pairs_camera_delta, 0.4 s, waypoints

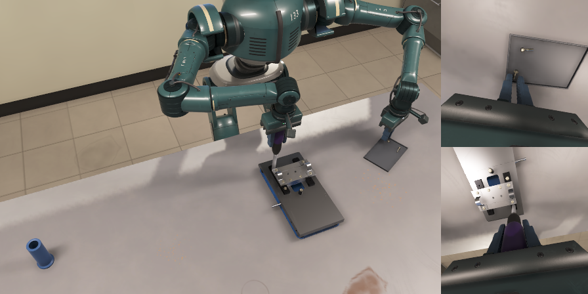R 174 -20 1228, -2 62 79, -93 28 -24, 34. L 606 -40 1455, 0 66 75, -75 49 -44, 11. Base. Camera 1091, 0 -66 -75

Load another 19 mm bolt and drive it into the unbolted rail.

R: position x=+0 y=+4 z=+4 rotation rx=+0.1 ry=+0.0 rz=+0.1 grip=-34 | L: position x=+0 y=+7 z=+6 rotation rx=+0.0 ry=+0.0 rz=-0.1 | base forward=+0 left=+0 turn_left=+0.0
